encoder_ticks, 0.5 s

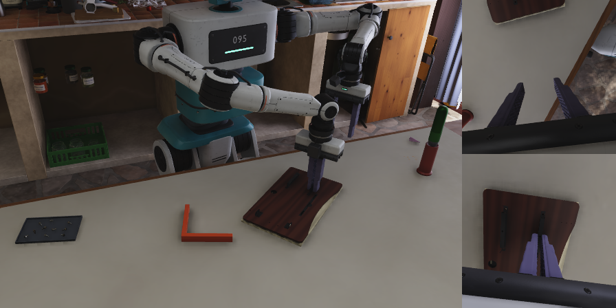R joints 85 -5 -104 72 -90 75 -38, 441 83 31, 0 1 -100, 91 42 0, 7. L joints 101 73 -107 132 -92 83 -12, 331 289 113, 0 0 -100, -94 -34 0, 60. Torso joints 329. Base. Camera 1182 -703 774, -71 47 -52, 54 84 2
3020,1996,865,2866,1024,2904,1618,7,3197,2879,833,3548,1004,2996,1917,60,329,0,0,2048

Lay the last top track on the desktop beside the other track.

3017,1993,863,2861,1023,2902,1622,6,3197,2880,832,3548,1004,2996,1917,60,329,0,0,2048
